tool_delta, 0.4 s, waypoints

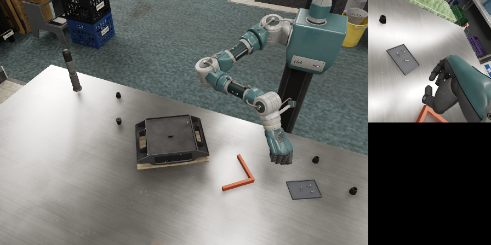R 346 889 694, 0 100 1, 46 1 -89, 4, tips 18 33 106, 18 61 107, 6 43 74, -10 40 66, -21 39 59. Base. Camera 1010, 0 71 70, 100 -1 0

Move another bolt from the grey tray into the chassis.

R523547502500501464501t500500500i500499500m500500500r500500499l500500500 B500500500
